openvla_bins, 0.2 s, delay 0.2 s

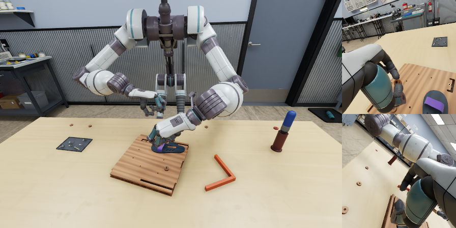R -72 3 794, 39 89 25, 88 -27 -39, 16, tips 24 32 133, 26 84 135, 8 54 93. L -40 120 616, -30 71 64, 86 -9 50, 4, tips 25 -41 134, 27 -75 135, 9 -55 81. Base. Camera 550, -3 -85 -52

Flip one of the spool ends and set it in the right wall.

132 132 151 145 120 150 35 128 128 128 128 128 128 128 128 128 131 141 138 116 143 110 0 128 127 127 128 128 128 128 128 128 128 128 128
